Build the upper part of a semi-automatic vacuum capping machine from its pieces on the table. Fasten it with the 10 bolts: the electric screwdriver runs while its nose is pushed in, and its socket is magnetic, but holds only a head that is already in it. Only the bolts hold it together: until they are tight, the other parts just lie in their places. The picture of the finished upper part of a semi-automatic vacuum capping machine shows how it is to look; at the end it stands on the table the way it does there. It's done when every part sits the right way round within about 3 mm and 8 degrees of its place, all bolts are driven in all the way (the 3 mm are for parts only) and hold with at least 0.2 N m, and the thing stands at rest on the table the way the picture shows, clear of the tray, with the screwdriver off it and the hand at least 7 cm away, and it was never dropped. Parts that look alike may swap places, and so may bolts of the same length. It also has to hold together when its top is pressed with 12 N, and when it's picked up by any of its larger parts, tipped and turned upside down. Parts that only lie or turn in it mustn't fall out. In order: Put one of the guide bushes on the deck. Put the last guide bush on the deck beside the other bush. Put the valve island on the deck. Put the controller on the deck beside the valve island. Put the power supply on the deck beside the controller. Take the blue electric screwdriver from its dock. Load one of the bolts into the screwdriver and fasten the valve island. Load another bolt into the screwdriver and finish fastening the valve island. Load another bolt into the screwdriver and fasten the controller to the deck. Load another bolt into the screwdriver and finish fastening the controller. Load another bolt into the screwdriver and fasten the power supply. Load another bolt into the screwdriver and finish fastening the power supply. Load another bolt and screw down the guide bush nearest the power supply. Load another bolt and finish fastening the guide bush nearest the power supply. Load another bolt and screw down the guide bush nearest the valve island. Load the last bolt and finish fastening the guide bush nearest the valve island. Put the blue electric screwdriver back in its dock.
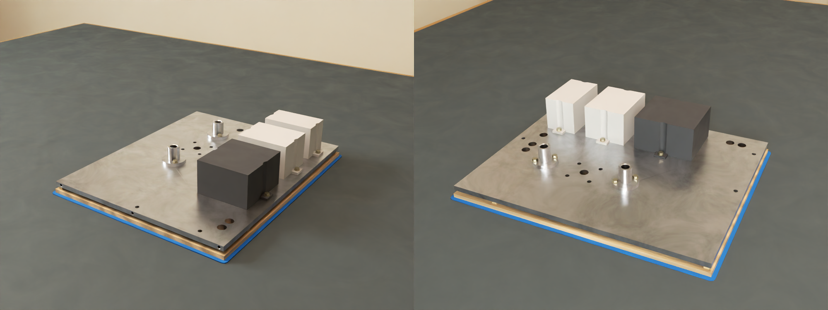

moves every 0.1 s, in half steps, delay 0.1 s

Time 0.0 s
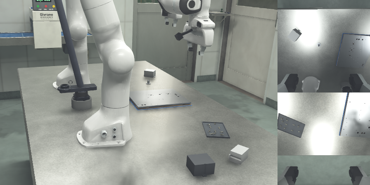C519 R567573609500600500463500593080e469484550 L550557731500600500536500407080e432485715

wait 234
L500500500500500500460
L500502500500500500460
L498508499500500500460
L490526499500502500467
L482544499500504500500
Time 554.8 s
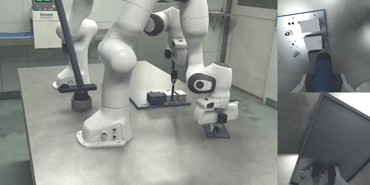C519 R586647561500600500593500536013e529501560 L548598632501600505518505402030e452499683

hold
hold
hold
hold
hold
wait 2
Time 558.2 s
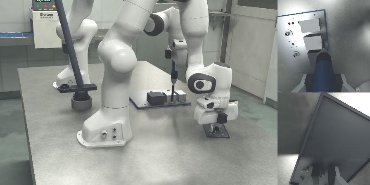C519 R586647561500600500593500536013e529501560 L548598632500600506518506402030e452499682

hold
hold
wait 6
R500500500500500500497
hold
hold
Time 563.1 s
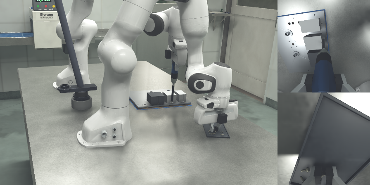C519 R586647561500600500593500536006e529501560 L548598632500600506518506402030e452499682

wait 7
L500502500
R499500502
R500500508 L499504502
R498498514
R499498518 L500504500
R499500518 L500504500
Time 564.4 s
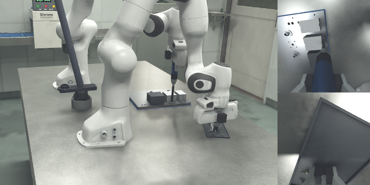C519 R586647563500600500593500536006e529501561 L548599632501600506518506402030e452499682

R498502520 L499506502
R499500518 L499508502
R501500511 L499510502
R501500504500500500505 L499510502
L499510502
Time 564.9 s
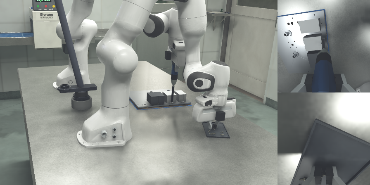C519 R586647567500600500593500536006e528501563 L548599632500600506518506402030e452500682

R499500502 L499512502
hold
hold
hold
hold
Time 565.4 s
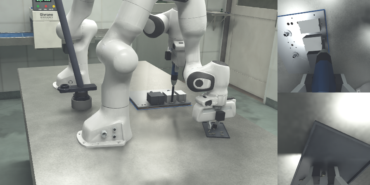C519 R586647568500600500593500536011e528501563 L548600632500600506518506402030e453500682

hold
hold
hold
hold
hold
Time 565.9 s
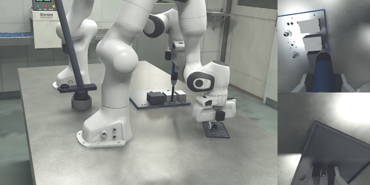C519 R586647568500600500593500536011e528501563 L548600632500600506518506402030e453500682

hold
hold
L498510501
hold
hold
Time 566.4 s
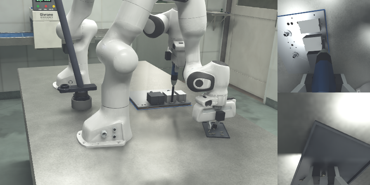C519 R586647568500600500593500536011e528501563 L548600632500600506518506402030e453500682

hold
hold
hold
hold
hold
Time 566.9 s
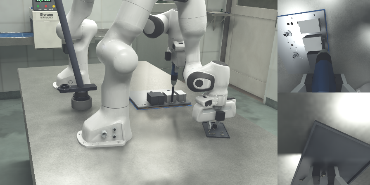C519 R586647568500600500593500536011e528501563 L548600632501600506518506402030e452500682

hold
L499510502
hold
hold
hold
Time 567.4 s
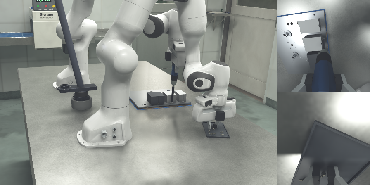C519 R586647568500600500593500536011e528501563 L548600632500600506518506402030e453500682

hold
hold
hold
hold
hold
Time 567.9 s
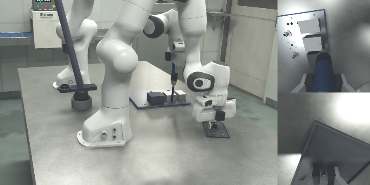C519 R586647568500600500593500536011e528501563 L548600632500600506518506402030e453500682

L498510499
hold
hold
L499508502
hold
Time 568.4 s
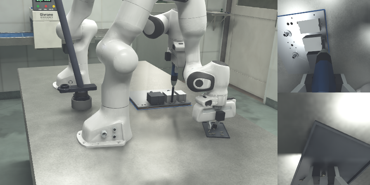C519 R586647568500600500593500536011e528501563 L548601632500600507518506402030e453500681

hold
hold
hold
hold
hold
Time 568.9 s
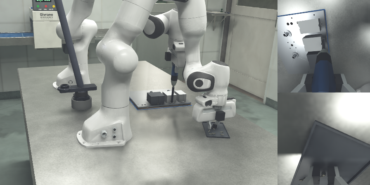C519 R586647568500600500593500536011e528501563 L548601632500600506518506402030e453500681

hold
hold
hold
hold
hold
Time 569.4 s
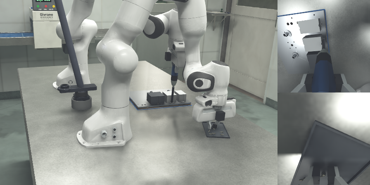C519 R586647568500600500593500536011e528501563 L548601632500600506518506402030e453500681

hold
hold
hold
hold
hold
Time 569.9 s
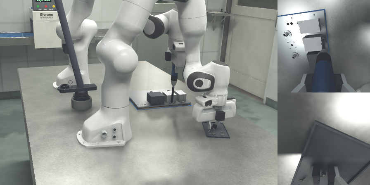C519 R586647568500600500593500536011e528501563 L548601632500600506518506402030e453500681

hold
hold
hold
hold
hold
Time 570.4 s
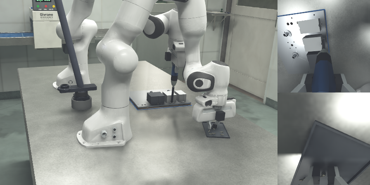C519 R586647568500600500593500536011e528501563 L548601632500600506518506402030e453500681

hold
hold
hold
hold
hold
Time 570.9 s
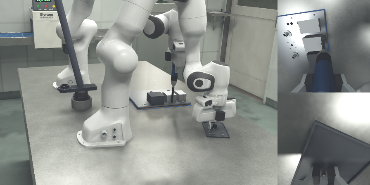C519 R586647568500600500593500536011e528501563 L548601632500600506518506402030e453500681

hold
hold
hold
hold
hold
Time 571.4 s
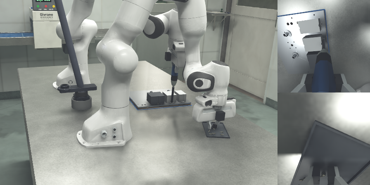C519 R586647568500600500593500536011e528501563 L548601632500600506518506402030e453500681

hold
hold
hold
hold
hold
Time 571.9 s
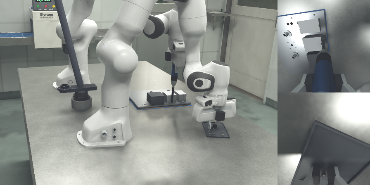C519 R586647568500600500593500536011e528501563 L548601632500600506518506402030e453500681

hold
hold
hold
hold
hold
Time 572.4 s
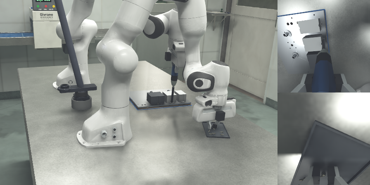C519 R586647568500600500593500536011e528501563 L548601632500600506518506402030e453500681

hold
hold
hold
hold
hold
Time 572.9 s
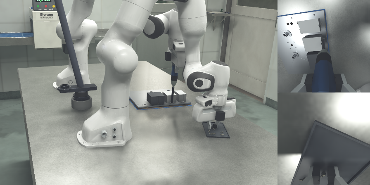C519 R586647568500600500593500536011e528501563 L548601632500600506518506402030e453500681

hold
hold
hold
hold
hold
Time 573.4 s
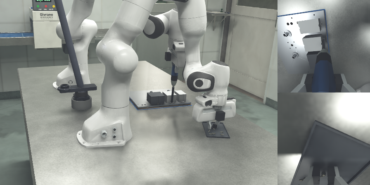C519 R586647568500600500593500536011e528501563 L548601632500600506518506402030e453500681

hold
hold
hold
R500500500500504500500
R502500501500508500500e502500494
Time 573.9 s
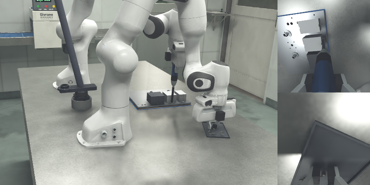C519 R586647568500600500593500536011e528501563 L548601632500600506518506402030e453500681

R502500499500520500500
R503500497500528500500
R504500493500522500500
R504500487500514500500
R502500484
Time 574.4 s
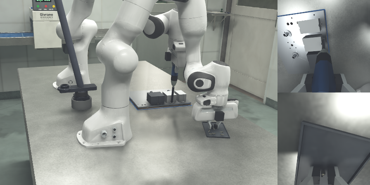C519 R587647567500600500598500520011e528501563 L548601632500600506518506402030e453500681

R502502486
R502502486
R499500487
R498500491
R499500496
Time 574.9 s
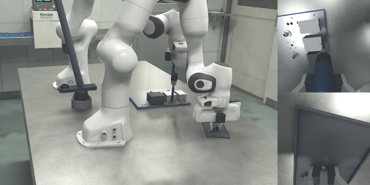C519 R587647563500600500599500517011e529501562 L548601632500600506518506402030e453500681

hold
hold
hold
hold
hold
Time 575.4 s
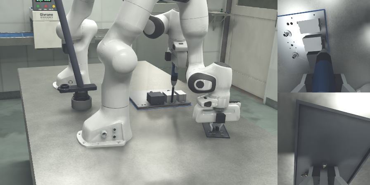C519 R587647562500600500599500517011e529501561 L548601632500600506518506402030e453500681

hold
hold
hold
hold
hold
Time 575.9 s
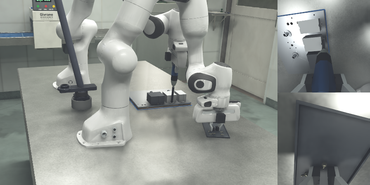C519 R587647562500600500599500517011e529501561 L548601632500600506518506402030e453500681

hold
hold
hold
hold
hold
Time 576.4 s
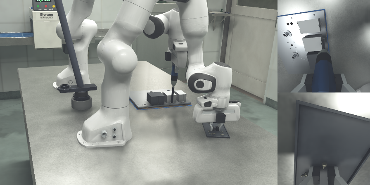C519 R587647562500600500599500517011e529501561 L548601632500600506518506402030e453500681

hold
hold
hold
hold
hold
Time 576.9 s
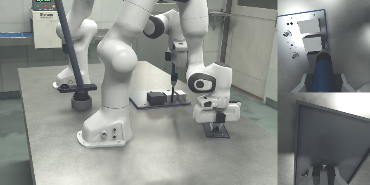C519 R587647562500600500599500517011e529501561 L548601632500600506518506402030e453500681

hold
hold
hold
hold
hold
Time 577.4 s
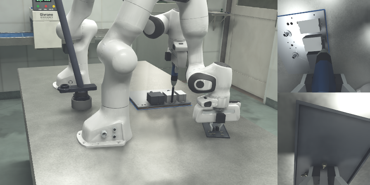C519 R587647562500600500599500517011e529501561 L548601632500600506518506402030e453500681

hold
hold
hold
hold
hold
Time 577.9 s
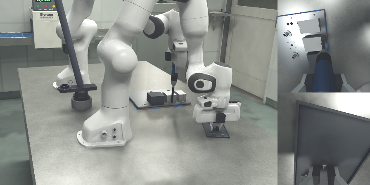C519 R587647562500600500599500517011e529501561 L548601632500600506518506402030e453500681

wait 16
R500500500500500500497
hold
hold
R500500500500500500497
hold
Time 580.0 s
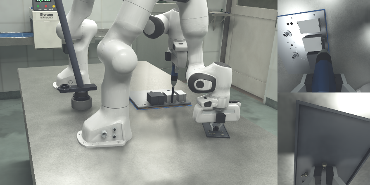C519 R587647562500600500599500517002e529501561 L548601632500600506518506402030e453500681

hold
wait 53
R500498500
R500492500
R499482502502500501500
R496472505506500502500
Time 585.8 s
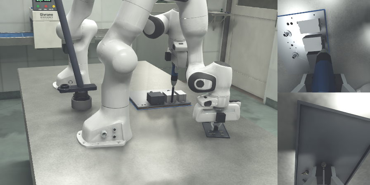C519 R587646562500600500599500517002e528501561 L548601632500600506518506402030e453500681

R489464516511498505500 L498506501
R478464527521496508500 L498502501
R468470541532494513500 L498494499
R463476550539492515500 L499486498
R461478558544492514500 L501470496
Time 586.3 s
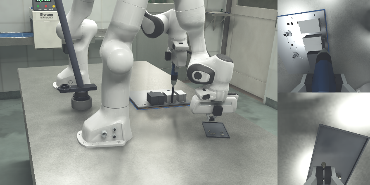C519 R581638570493598518598503521002e521495555 L548600632501600506518506402030e452500682

R461476558546492515500 L502456494
R461476558548492515500 L504454493
R461476558548492515500 L506452487496500499500
R459476557548492515500 L509446476487500496500
R461474556548494514500 L512442464479500492500
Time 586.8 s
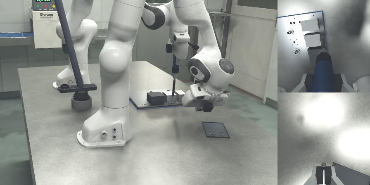C519 R571632585478581555595505530002e518492550 L549589629501600504518504402030e451498683

R460476553548494514500 L516440450472500490500
R461478551545494511500 L516442442468500487500
R466480547541496509500 L517454449472500488500
R473482536533498509500e521512483 L513470460477500492500
R483490522521498506500 L509492476487500496500
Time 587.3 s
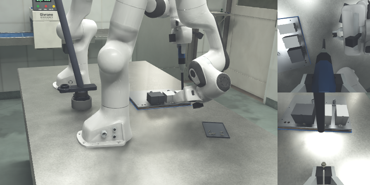C519 R561626598469552580593501536002e520494547 L553575616511597480517478404030e448496686

R491494510512498503500 L504506487494500498500
R497498503 L500506492
L499502498
L500500500
L500500500498500499500
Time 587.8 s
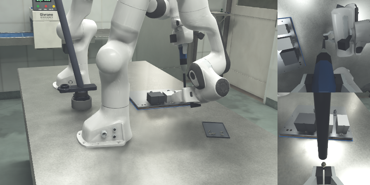C519 R559625601467545583593500537002e522495546 L554576613512596476516474405030e449496686

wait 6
R500500500500500500497
hold
hold
R500500500500500500504
hold
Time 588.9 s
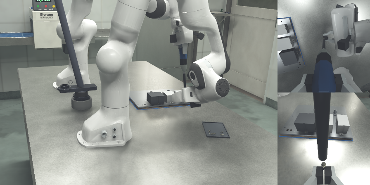C519 R559625601467545583593500537002e523495545 L554576613512596475516473405030e449496686

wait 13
R500500500500500500490
hold
hold
hold
hold
hold
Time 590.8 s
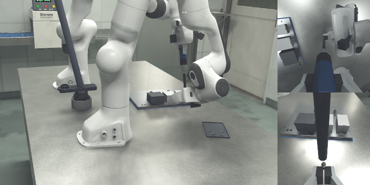C519 R559625601467545583593500537002e523495545 L554576613512596475516473405030e449496686

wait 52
L500500500
L502502499
L502504499
L502504499
L502504499
L501504498
L501506498
